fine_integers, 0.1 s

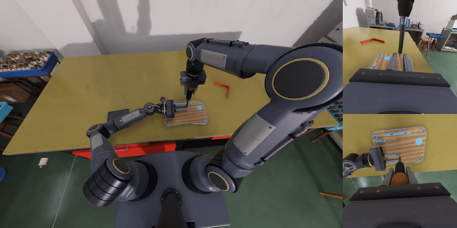R 439 -138 257, 0 0 -100, 0 -100 0, 34. L 438 -129 104, 0 -100 -8, -100 0 0, 17. Base. Camera 41 -6 717, 51 -5 -86, -9 -100 0
43853,-13838,25721,31416,-8,17,3439,43769,-12927,10392,12673,-12652,11650,1667,0,0,0

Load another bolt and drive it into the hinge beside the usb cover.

43821,-13857,25801,31415,-23,19,2408,43760,-12911,10426,12676,-12659,11648,1366,0,6,0
